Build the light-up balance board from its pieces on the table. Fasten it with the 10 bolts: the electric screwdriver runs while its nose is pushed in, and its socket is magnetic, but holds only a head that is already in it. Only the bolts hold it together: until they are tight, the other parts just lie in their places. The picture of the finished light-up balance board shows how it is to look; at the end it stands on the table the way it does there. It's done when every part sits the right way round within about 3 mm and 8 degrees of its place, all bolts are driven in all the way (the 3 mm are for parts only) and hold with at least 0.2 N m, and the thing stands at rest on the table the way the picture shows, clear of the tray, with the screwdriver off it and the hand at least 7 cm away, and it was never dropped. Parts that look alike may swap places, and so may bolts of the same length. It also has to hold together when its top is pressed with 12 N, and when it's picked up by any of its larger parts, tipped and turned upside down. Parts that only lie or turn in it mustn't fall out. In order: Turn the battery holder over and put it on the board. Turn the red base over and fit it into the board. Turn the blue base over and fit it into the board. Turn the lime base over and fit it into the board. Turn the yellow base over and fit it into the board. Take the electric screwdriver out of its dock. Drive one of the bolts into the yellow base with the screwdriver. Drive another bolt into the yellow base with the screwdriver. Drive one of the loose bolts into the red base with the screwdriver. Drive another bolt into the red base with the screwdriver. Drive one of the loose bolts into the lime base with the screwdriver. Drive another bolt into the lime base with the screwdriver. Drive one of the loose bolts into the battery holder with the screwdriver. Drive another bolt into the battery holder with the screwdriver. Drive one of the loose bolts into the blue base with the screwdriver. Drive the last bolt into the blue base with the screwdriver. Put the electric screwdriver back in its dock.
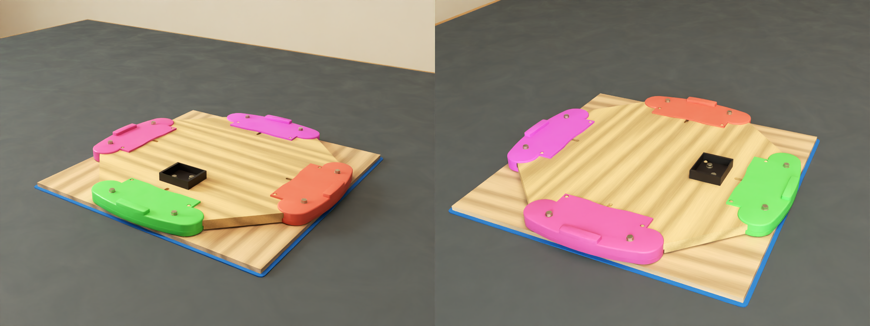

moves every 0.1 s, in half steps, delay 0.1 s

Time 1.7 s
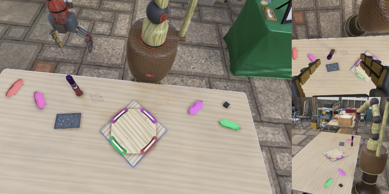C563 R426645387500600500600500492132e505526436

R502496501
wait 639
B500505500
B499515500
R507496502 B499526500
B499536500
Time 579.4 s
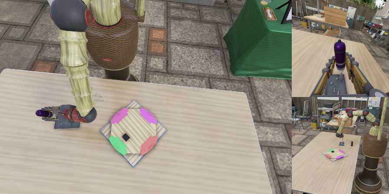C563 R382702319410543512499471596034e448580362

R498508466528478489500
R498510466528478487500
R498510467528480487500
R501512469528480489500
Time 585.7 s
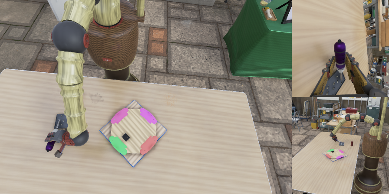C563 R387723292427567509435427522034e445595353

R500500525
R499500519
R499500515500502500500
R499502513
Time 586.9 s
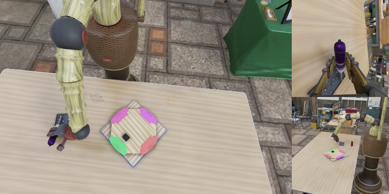C563 R387725300427567509435427522034e444592354

R498496507
R498496509
hold
R498498509
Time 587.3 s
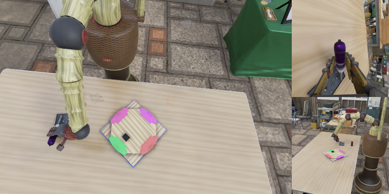C563 R387725300427567509435427522034e444592355

hold
R498498507
R499496504
R500494502
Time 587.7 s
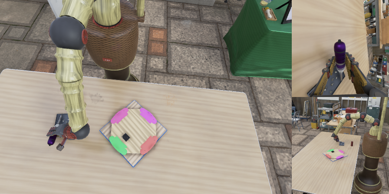C563 R387725300427567509435427522034e444592355

R500494498
R500492492
R501488485
R502486483
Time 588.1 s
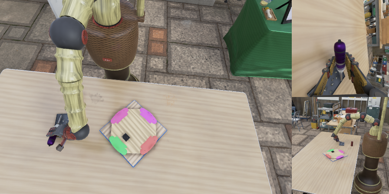C563 R387725299427567509435427522034e444592354

R502488483
R501490485
R500492492
hold
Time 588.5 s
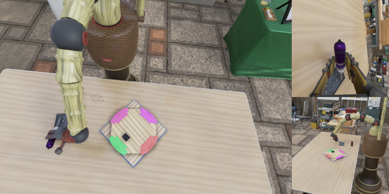C563 R387723295427568509435427522034e444593354

hold
hold
R500494502
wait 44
R499494502
R493496504500504500500
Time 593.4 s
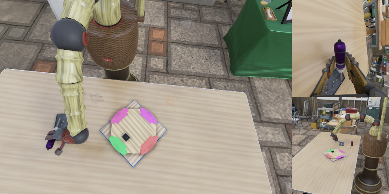C563 R387723295427568509435427522034e444593354

R487498507500510500500
R483498508500514500500
R483498506500514500500
R488500511
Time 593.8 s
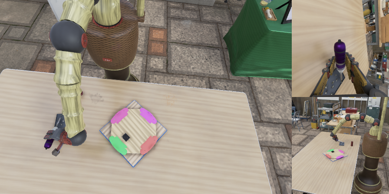C563 R385724295428568514437427526034e443595353

R495502514
R498500515
R499498513
R500498508
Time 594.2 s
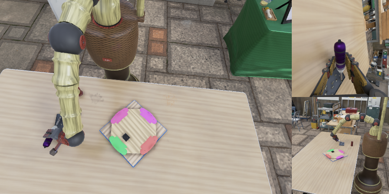C563 R383725297428568516438427528034e442596353

R502498508
R500498510
R501496512
R501496512
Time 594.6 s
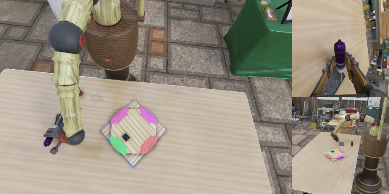C563 R383725299428568516438427528034e441596354

hold
R501498506
R500498508
hold
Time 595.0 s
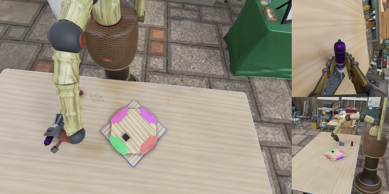C563 R383725300428568516438427528034e442595354

R500496508498502500500
R500494506
R500494502
R499492496
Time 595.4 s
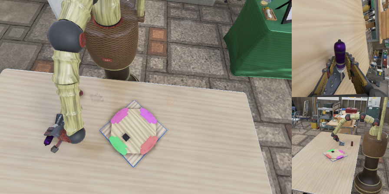C563 R383725300428567516438427529034e442594354

R500490490
R499486486
R499488486
R498490484
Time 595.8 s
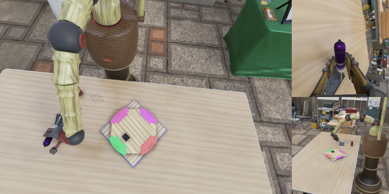C563 R383724298428568516438427529034e442595354

R499490486
R500492492
hold
R500494502
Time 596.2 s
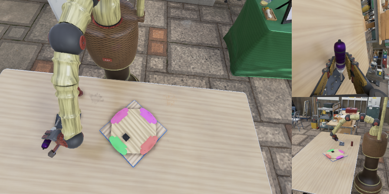C563 R383723295428568516438427529034e442596353

R500494502
hold
hold
hold
hold
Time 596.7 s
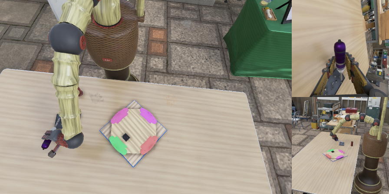C563 R383723295428568516438427529034e442596353

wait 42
R501496504
R502500508
R501502514
R502502518
R502500516
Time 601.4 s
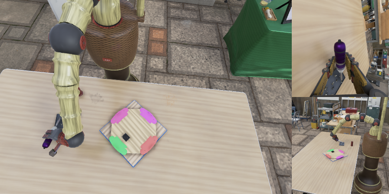C563 R383724296428567516438427529034e442597353

R501498514502500500500
R500498510
R500498508
R500498508
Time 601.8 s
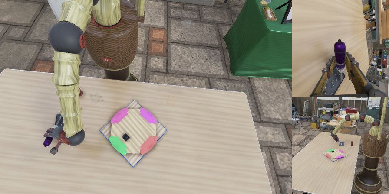C563 R383725299428568517438427528034e442596353

R500496510
R500496510
R500496508
R500496506
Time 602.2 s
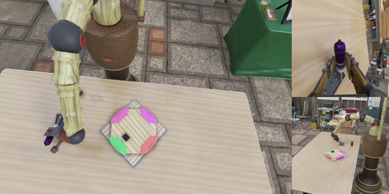C563 R383725300428568517438427528034e442595354

hold
R501496504
hold
R500494502
R500492498
R499492494
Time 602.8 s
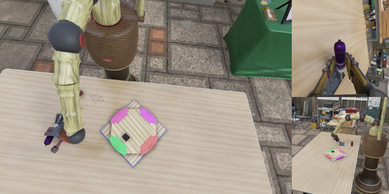C563 R383725300428568517438427528034e442595354

R500490492
R500490490
R501488485
R500488484
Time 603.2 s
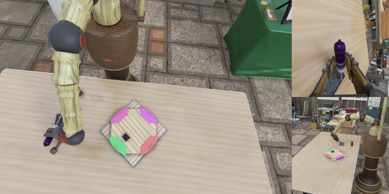C563 R383725298428568517438427528034e442596353

R502488483
R501490487
hold
hold
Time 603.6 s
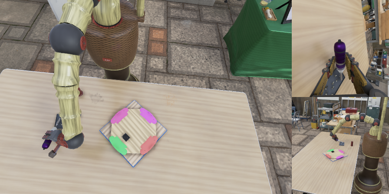C563 R383723294428568517438427529034e442597353

hold
hold
hold
hold
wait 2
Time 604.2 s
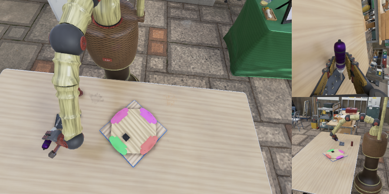C563 R383723294428568517438427528034e442597353

hold
hold
hold
hold
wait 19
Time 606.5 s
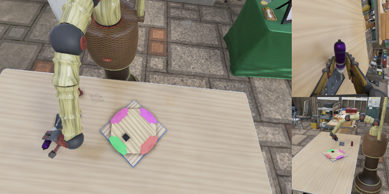C563 R383723294428568517438427528034e442597353

hold
hold
hold
hold
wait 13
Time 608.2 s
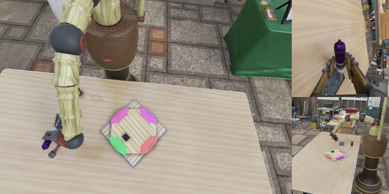C563 R383723294428568517438427528034e442597353

hold
R503492503498500500500
R505488503
R514478507495504503500
R528470514489508507500
R546460519483510508500
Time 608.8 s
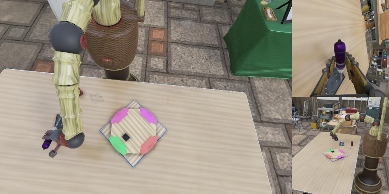C563 R385721295427567516440427532034e444593353

R560454526480514509500
R567450529476516512500
R572452532474518513500
R572452532474518513500
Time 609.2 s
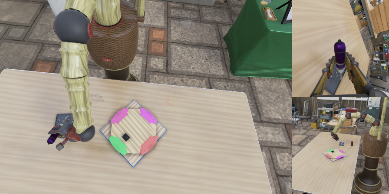C563 R398712300424564512449430549034e454582356

R572452532474518513500
R572456534477520514500
R573460537477520514500
R576462539474518513500
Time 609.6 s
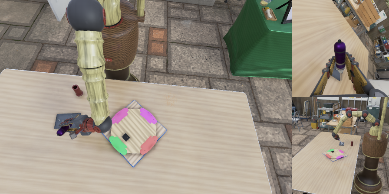C563 R412704306420559510461436566034e463576359

R576464541474518513500
R579466542474518513500
R580468542474518513500
R583470543474518513500
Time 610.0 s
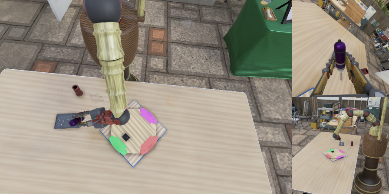C563 R428697314416553510476447581034e475571363

R583472545474520513500
R584478547474520513500
R586480549474518513500
R589484550475518515500
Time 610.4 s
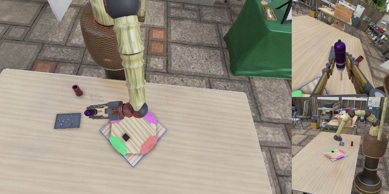C563 R446692323412547511491463592034e488570368

R587486551474518513500
R586490549474518513500
R590494546474518513500
R584500541476518512500
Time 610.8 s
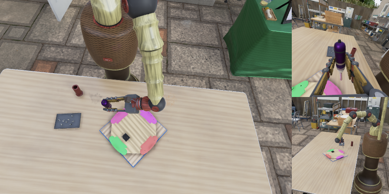C563 R465690333410541513506481598034e502572374

R571508536480516509500
R550514527485512506500
R531516517491506504500
R515514511497504503500
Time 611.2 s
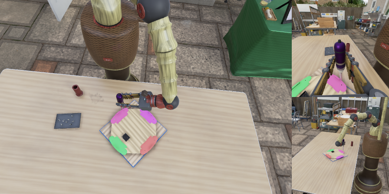C563 R482692340408536517517498598034e513580377

R505510505498502500500
R499506504
hold
R499496502
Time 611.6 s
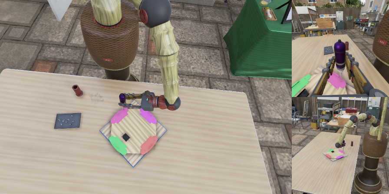C563 R483694341408535517518499598034e514582377

hold
hold
hold
hold
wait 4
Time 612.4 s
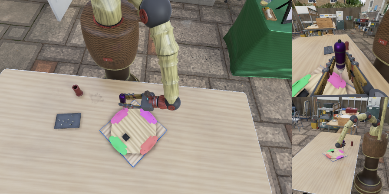C563 R483695341408535517518499598034e514582377

hold
hold
hold
hold
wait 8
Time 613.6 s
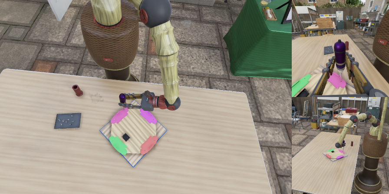C563 R483695341408535517518499598034e514582377

hold
hold
hold
hold
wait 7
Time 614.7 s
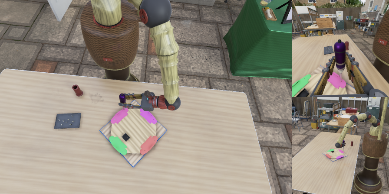C563 R483695341408535517518499598034e514582377

R499500502
R499504502
R496506501
R496506501
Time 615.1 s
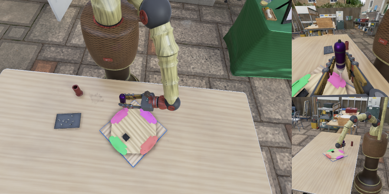C563 R483696341408535517518499598034e514583377

R499504502
R499502502
R498500500
R498500499
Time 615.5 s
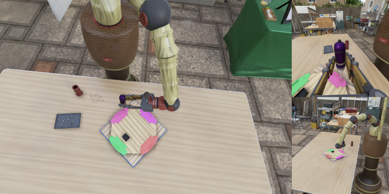C563 R483697341408535517518499598034e514584376

R499498502
R501496506
R498496507
R495496505
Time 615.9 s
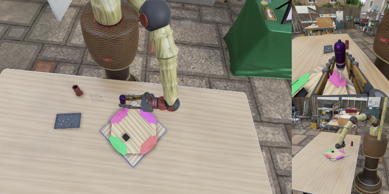C563 R483698341408535517518500598034e514585376

hold
R498496500
hold
hold
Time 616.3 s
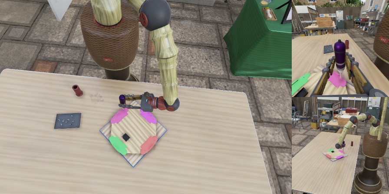C563 R483698341408536517518500598034e514585376

hold
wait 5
R499498502
R499500502
R499502502
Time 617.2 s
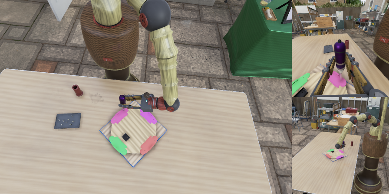C563 R483699341408536517518499598034e514585376

R499502502
R499504502
R499506502
hold
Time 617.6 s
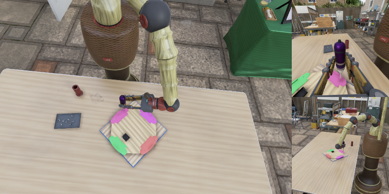C563 R483699341408535517518500598034e514586376

R497504503
hold
hold
hold
